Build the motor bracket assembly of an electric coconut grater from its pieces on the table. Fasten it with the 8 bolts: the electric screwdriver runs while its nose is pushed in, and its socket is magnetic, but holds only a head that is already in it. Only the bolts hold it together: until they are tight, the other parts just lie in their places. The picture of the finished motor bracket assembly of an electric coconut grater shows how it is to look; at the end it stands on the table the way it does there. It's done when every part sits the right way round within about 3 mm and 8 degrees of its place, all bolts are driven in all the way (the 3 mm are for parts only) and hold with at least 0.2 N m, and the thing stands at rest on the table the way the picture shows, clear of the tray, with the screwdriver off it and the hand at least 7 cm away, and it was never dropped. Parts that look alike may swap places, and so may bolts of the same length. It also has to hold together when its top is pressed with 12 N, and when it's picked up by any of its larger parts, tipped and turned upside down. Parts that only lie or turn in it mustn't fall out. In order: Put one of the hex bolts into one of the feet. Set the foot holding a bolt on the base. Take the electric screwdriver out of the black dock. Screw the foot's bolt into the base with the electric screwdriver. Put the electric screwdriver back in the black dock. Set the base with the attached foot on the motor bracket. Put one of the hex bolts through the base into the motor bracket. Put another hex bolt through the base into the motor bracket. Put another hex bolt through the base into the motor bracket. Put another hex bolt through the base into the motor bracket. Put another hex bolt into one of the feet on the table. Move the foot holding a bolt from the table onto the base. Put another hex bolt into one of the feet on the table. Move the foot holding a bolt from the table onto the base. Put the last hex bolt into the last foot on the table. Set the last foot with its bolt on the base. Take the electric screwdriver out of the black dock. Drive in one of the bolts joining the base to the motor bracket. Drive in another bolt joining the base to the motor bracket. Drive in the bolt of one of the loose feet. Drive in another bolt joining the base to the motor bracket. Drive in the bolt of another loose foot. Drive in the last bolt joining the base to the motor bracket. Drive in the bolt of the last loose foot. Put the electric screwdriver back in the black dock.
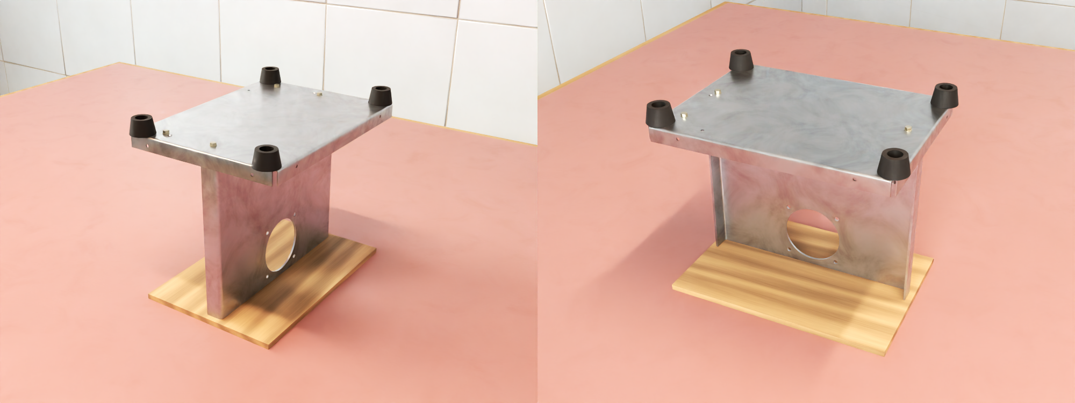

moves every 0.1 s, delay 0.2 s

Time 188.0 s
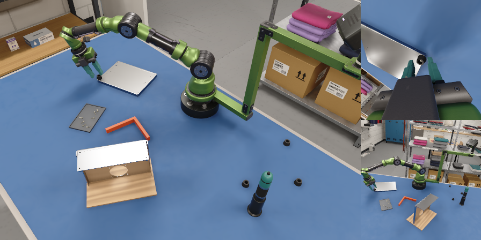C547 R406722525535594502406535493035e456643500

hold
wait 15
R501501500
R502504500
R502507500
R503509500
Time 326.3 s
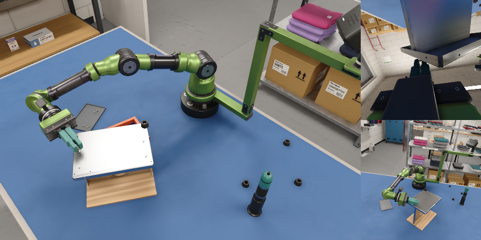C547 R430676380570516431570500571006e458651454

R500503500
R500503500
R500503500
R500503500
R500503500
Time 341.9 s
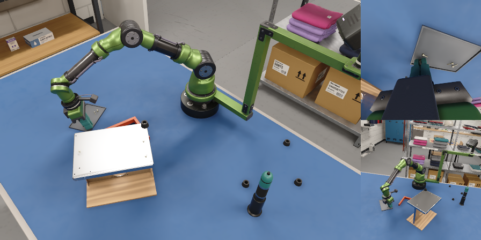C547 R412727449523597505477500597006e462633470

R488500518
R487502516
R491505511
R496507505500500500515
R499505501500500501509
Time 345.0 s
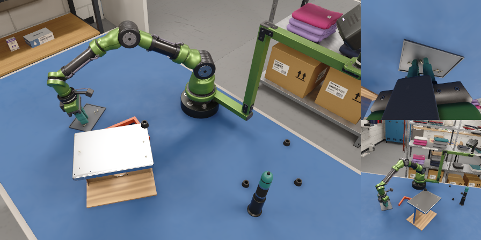C547 R404728457518598504472501596015e460635473

R490502496496489511500
R491502496497490510500
R494502497497493508500
R496501499498496505485
hold
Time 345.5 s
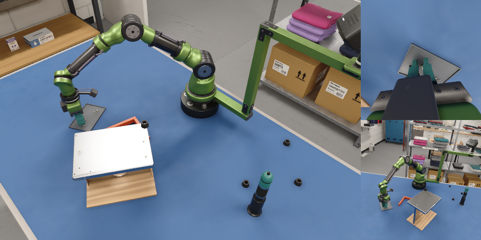C547 R401729456503600501458500591015e463630475

hold
hold
hold
hold
hold
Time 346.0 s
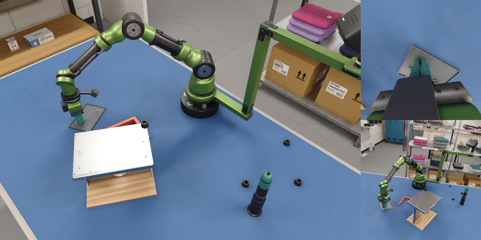C547 R401729456501600500457500590006e463630476

hold
hold
hold
hold
Re502499492
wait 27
R500499499
R500493499
R499487496499499501500
R496482489498498503500
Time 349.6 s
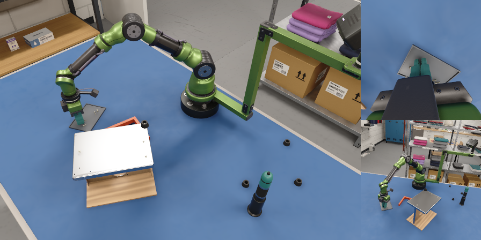C547 R401728455501600500457500590006e464629474

R492479478497496506500
R487476465496494509500
R484476456494492512500
R483476451492489513500
R483475451491488513500
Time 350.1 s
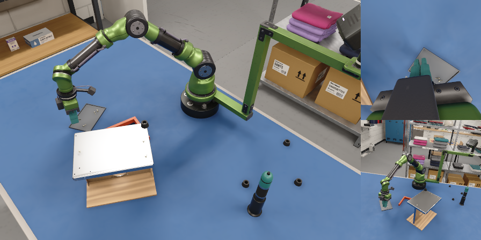C547 R397718444491599494450500587006e468625471

R484476455491487512500
R487477458491486511500
R489479461491486510500
R490480465491486509500
R492482469491485508500
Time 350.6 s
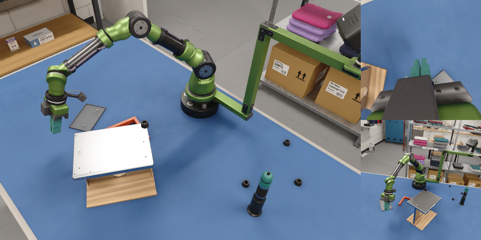C547 R388704418472592472430500571006e468625469

R494483473491484508500
R496485475491483507500
R498487478491483505500
R500488482492483504500
R502489485492483503500
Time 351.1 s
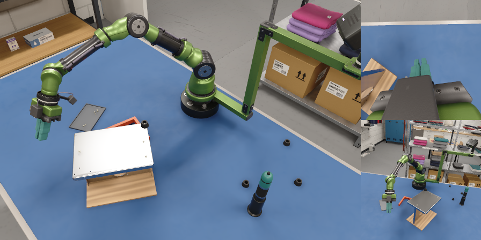C547 R386695403473582450412500547006e464628474

R504489488492482503500
R504490491493482502500
R505492493493482502500
R506493495493481501500
R506493495493481501500
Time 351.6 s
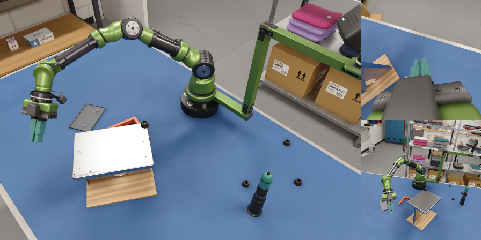C547 R388690397489573433401500516006e458636478

R507493495494482500500
R510493493493482500500
R514491491492482499500
R517490488491482498500
R521489484490483497500
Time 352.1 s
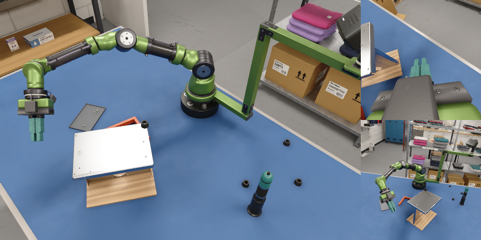C547 R392686395511565424401500486006e453648475

R525489482489484497500
R529488479488485496500
R535486475488486494500
R541486472487488493500
R544485470487490493500
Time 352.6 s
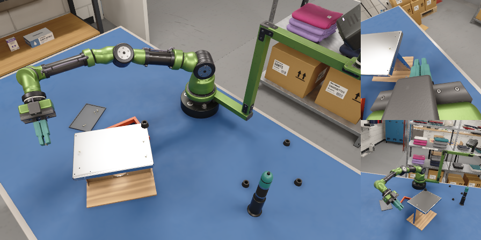C547 R405680385537548420410500457006e452656467

R543484471487492493500
R540486472488494493500
R534490476490496494500
R525497482493498495500
R515504488496499497500
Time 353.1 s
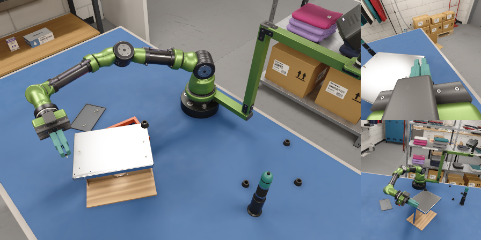C547 R428672369555521420418499443006e452653470

R507509495
R503510498e497508502
R500507500
hold
R499500501500500500500
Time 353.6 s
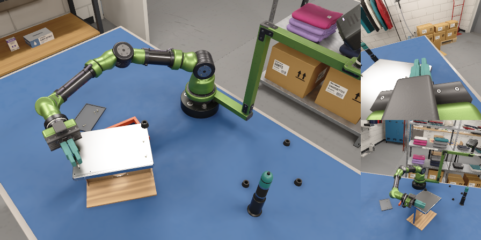C547 R433675366557517419418499442006e451657471

hold
R500500500
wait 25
R500501500
R500503500
R500504500
R500503500
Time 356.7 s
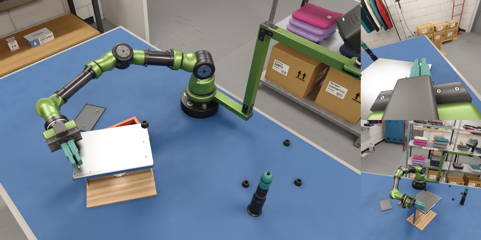C547 R433676366557517419418499442006e451657471

R500503500
R500503500
R500503500
R500503500
hold
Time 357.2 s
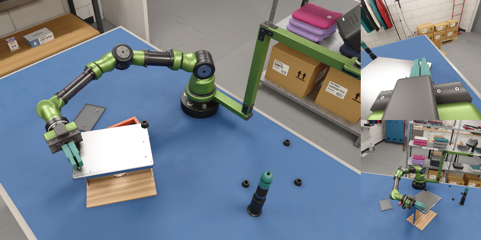C547 R433678366557517419418499442006e451658471

hold
hold
hold
R500500500500500500516
hold
